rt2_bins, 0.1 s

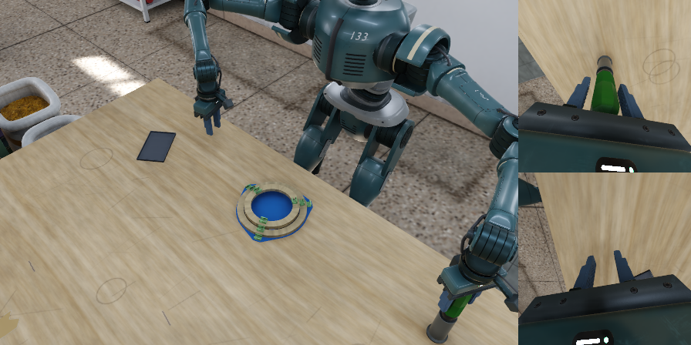R 399 -258 872, 0 0 -100, 97 26 0, 34. L 463 592 917, 0 0 -100, 87 -50 0, 51. Base. Camera 1043 619 1759, -48 -51 -72, -70 71 -3

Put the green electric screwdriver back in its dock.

0 128 128 128 128 128 128 176 128 128 128 128 128 128 121 128 128 128
